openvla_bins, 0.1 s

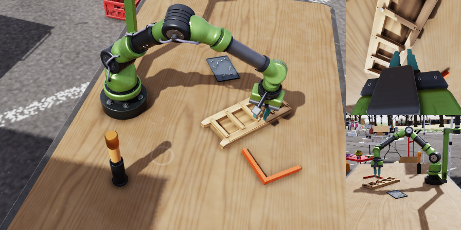R 295 -4 1116, 3 54 84, 93 30 -23, 22. Camera 888, 1 -67 -74

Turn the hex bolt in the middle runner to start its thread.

128 128 128 124 103 96 60
